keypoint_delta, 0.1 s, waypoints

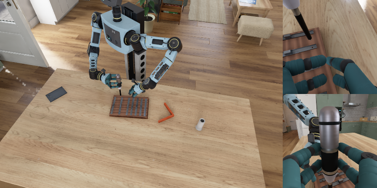R -172 963 900, 90 -1 -44, -44 0 -90, 26, tips 19 -21 130, 19 21 131, -19 21 131, -19 -21 131. L -88 1086 922, -66 70 26, 37 0 93, 0, tips 1 -1 132, 19 -13 105, -19 -13 106, -19 13 106. Base. Camera 1166, 0 77 64, 100 1 0

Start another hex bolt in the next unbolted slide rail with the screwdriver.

R500499499493501490507501515t499520492i499468483m499468485r499532484 L500500501t500500501i500500500m500500500r500500500 B499501500
